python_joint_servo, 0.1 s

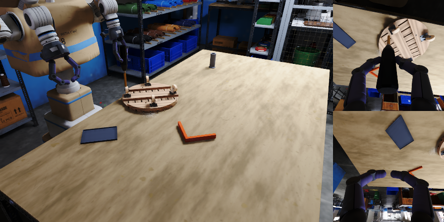R joints 136 39 -116 121 -71 5 80, 436 -271 262, 42 0 -91, 0 100 0, 8, tips 0 -13 130, 0 12 130. L joints 132 6 -106 112 -68 18 118, 369 86 242, 26 0 -97, -19 98 -5, 26, tips 0 21 145, 0 -22 146. Torso joints 453. Base. Camera 1130 -748 606, -45 73 -51, 85 52 0
right.servo_j([2.374, 0.687, -2.020, 2.117, -1.244, 0.094, 1.392])
right.gripper.move(0.008)
right.move_thumb(0.000, -0.013, 0.130)
right.move_index(0.000, 0.012, 0.130)
left.servo_j([2.307, 0.105, -1.842, 1.962, -1.193, 0.319, 2.058])
left.gripper.move(0.026)
left.move_thumb(0.000, 0.021, 0.145)
left.move_index(0.000, -0.022, 0.146)
torso.move(0.453)
base.move(0.000, 0.000, 0.000)

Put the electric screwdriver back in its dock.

right.servo_j([2.375, 0.686, -2.019, 2.115, -1.245, 0.096, 1.391])
right.gripper.move(0.009)
left.servo_j([2.332, 0.166, -1.888, 1.879, -1.186, 0.364, 1.852])
left.gripper.move(0.011)
left.move_thumb(0.000, -0.011, 0.129)
left.move_index(0.000, 0.024, 0.118)
